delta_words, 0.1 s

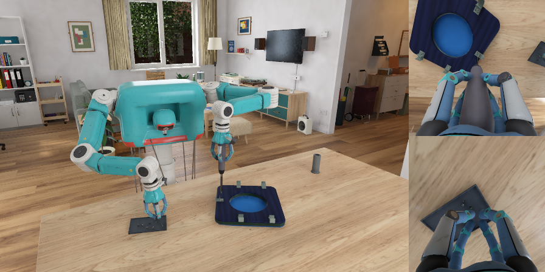R -199 656 970, 11 99 4, 36 -1 -93, 14, tips 0 -14 123, 13 0 123, 0 14 123, -14 0 123. L 66 475 1110, -1 100 1, -30 0 -95, 22, tips 0 17 122, 18 0 122, 0 -18 122, -17 0 122. Base. Camera 703, -1 32 95, 100 2 0

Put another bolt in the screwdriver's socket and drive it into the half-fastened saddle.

R left 10 down 2 near 2 tipnear 2 ccw 7 tipleft 5 open 1t500500500i499500500m500500500r500500500 L right 1 down 6 away 1 tipaway 0 close 15t499470478i459497462m498543457r543497459 B500500500
